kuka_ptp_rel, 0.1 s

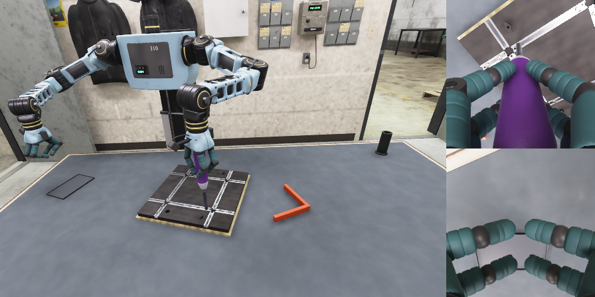R joints 33 64 -45 101 -113 86 33, 444 -351 106, 0 0 -100, -100 8 0, 6, tips 19 -11 109, 19 11 109, -19 11 109, -19 -11 109. L joints 61 59 -63 87 77 -91 82, 505 351 173, -2 -2 -100, -54 -84 3, 8, tips 19 12 129, 19 -12 129, -19 -10 129, -19 11 129. Torso joints 738. Base. Camera 1052 589 548, -85 -26 -46, -27 96 -5

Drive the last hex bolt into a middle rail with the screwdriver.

R: GRIP(6.2)
L: PTP_REL {A1 -0.12, A2 -0.15, A3 -0.06, A4 -0.29, A5 -0.11, A6 0.20, A7 -0.15}
L: GRIP(0.0)
